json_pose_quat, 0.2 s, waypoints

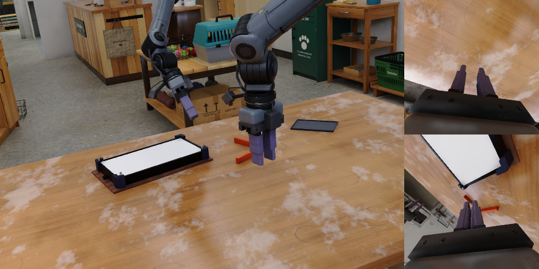R 194 -193 122, -4 68 -74, -44 -67 -59, 6. L 284 288 152, 0 1 -100, -99 -12 0, 28. Base. Camera 886 1075 583, -46 -82 -35, -85 52 -10
{"right": {"position": [0.194, -0.193, 0.122], "rotation": [0.349, -0.909, 0.204, 0.102], "gripper": 0.006}, "left": {"position": [0.284, 0.288, 0.152], "rotation": [0.002, -0.747, 0.665, 0.004], "gripper": 0.028}, "base": [0.000, 0.000, 0.000]}

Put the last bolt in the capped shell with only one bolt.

{"right": {"position": [0.223, -0.184, 0.121], "rotation": [0.355, -0.923, 0.135, 0.064], "gripper": 0.005}}
